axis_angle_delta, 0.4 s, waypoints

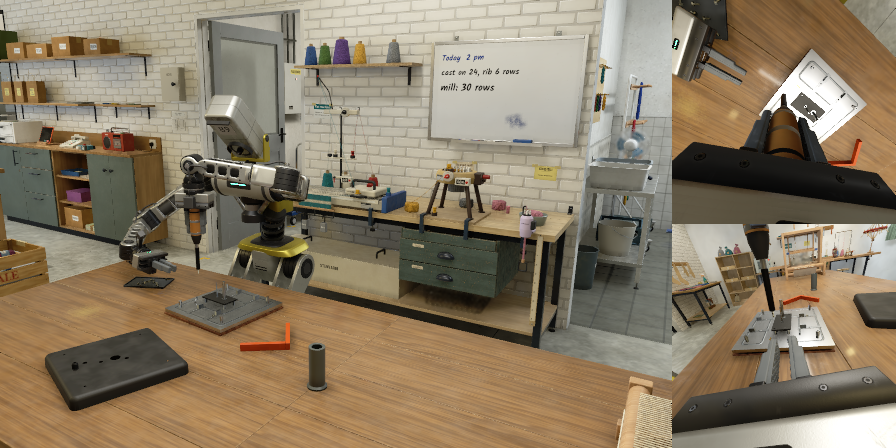R 460 6 101, -2 99 -15, 99 3 10, 14. L 436 115 244, 0 0 -100, -36 93 0, 36. Base. Camera 1593 1381 666, -82 -52 -24, -54 84 0

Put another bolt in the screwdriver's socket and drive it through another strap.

right position: -0.6 -1.9 -0.2; rotation: -0.11 -0.91 0.41 24.8
left position: -4.9 12.6 -4.1; rotation: 0.35 0.94 -0.04 0.3; gripper: 0.0
base: 0.0 0.0 0.0
